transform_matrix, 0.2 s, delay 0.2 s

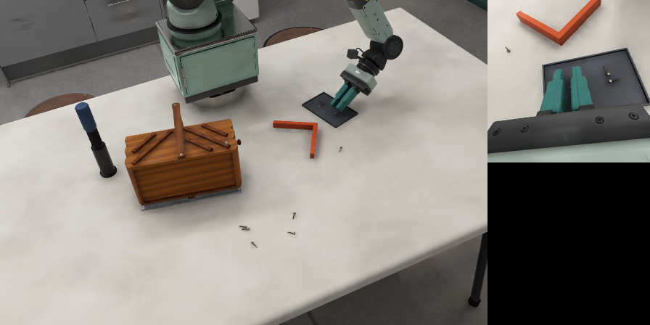R 295 293 34, 18 -80 -57, -97 -22 0, 13. Camera 1240 -337 920, -67 22 -70, 39 92 -8
matrix: 0.129 -0.974 0.184 0.295 -0.554 -0.225 -0.802 0.293 0.822 0.001 -0.569 0.034; gripper: 0.013

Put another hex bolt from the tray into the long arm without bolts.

matrix: 0.127 -0.975 0.182 0.295 -0.555 -0.222 -0.802 0.293 0.822 0.001 -0.570 0.023
